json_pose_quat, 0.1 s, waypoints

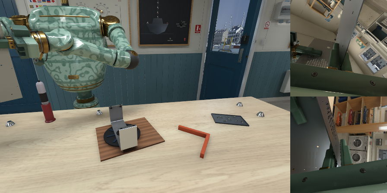R 604 -127 467, 68 58 -45, 35 29 89, 9. L 570 -68 378, 65 -76 -1, 67 58 -46, 1. Base. Camera 1002 308 364, -93 13 -35, 15 99 -1
{"right": {"position": [0.604, -0.127, 0.467], "rotation": [0.217, 0.359, 0.774, 0.475], "gripper": 0.009}, "left": {"position": [0.570, -0.068, 0.378], "rotation": [0.554, 0.137, 0.696, -0.436], "gripper": 0.001}, "base": [0.000, 0.000, 0.000]}

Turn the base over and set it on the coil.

{"right": {"position": [0.602, -0.127, 0.468], "rotation": [0.217, 0.357, 0.775, 0.474], "gripper": 0.026}, "left": {"position": [0.569, -0.067, 0.380], "rotation": [0.552, 0.138, 0.697, -0.437], "gripper": 0.000}}
